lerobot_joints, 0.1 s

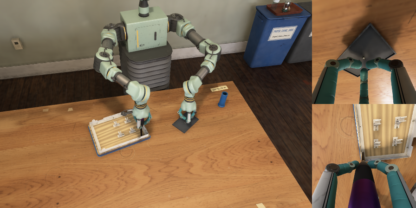R joints 100 23 -108 58 -106 102 31, 635 -217 143, -3 -1 -100, -86 51 2, 24, tips 0 -22 144, 17 8 144, -17 8 144. L joints 86 20 -103 78 -122 78 141, 609 83 24, 19 -7 -98, -18 98 -10, 11, tips 0 14 133, 12 -7 133, -12 -7 132. Torso joints 295. Base. Camera 1419 -430 1165, -64 24 -73, 34 94 2
{"right_j1.pos": 99.9, "right_j2.pos": 23.4, "right_j3.pos": -108.1, "right_j4.pos": 57.8, "right_j5.pos": -106.2, "right_j6.pos": 101.7, "right_j7.pos": 31.2, "right_grip.pos": 17, "right_thumb_x.pos": 0.0, "right_thumb_y.pos": -21.7, "right_thumb_z.pos": 144.5, "right_index_x.pos": 16.5, "right_index_y.pos": 8.4, "right_index_z.pos": 144.5, "right_middle_x.pos": -17.2, "right_middle_y.pos": 8.3, "right_middle_z.pos": 144.4, "left_j1.pos": 86.2, "left_j2.pos": 20.1, "left_j3.pos": -102.8, "left_j4.pos": 78.5, "left_j5.pos": -121.5, "left_j6.pos": 78.4, "left_j7.pos": 140.6, "left_grip.pos": 8, "left_thumb_x.pos": 0.0, "left_thumb_y.pos": 13.5, "left_thumb_z.pos": 132.7, "left_index_x.pos": 12.2, "left_index_y.pos": -6.9, "left_index_z.pos": 132.9, "left_middle_x.pos": -11.6, "left_middle_y.pos": -6.6, "left_middle_z.pos": 132.4, "t1.pos": 295.0, "forward.pos": 0.0, "left.pos": 0.0, "turn_left.pos": 0.0}

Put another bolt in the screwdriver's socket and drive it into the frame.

{"right_j1.pos": 102.2, "right_j2.pos": 23.7, "right_j3.pos": -108.5, "right_j4.pos": 58.3, "right_j5.pos": -105.8, "right_j6.pos": 103.8, "right_j7.pos": 30.2, "right_grip.pos": 6, "right_thumb_x.pos": 2.0, "right_thumb_y.pos": 3.4, "right_thumb_z.pos": 129.4, "right_index_x.pos": -14.5, "right_index_y.pos": -12.6, "right_index_z.pos": 116.5, "right_middle_x.pos": 5.0, "right_middle_y.pos": -5.4, "right_middle_z.pos": 129.4, "left_j1.pos": 85.5, "left_j2.pos": 19.9, "left_j3.pos": -102.8, "left_j4.pos": 78.0, "left_j5.pos": -121.9, "left_j6.pos": 77.8, "left_j7.pos": 140.7, "left_grip.pos": 8, "left_thumb_x.pos": 0.0, "left_thumb_y.pos": 13.6, "left_thumb_z.pos": 132.7, "left_index_x.pos": 12.2, "left_index_y.pos": -7.0, "left_index_z.pos": 132.9, "left_middle_x.pos": -11.7, "left_middle_y.pos": -6.6, "left_middle_z.pos": 132.3, "t1.pos": 295.2, "forward.pos": -0.1, "left.pos": 0.1, "turn_left.pos": 0.0}
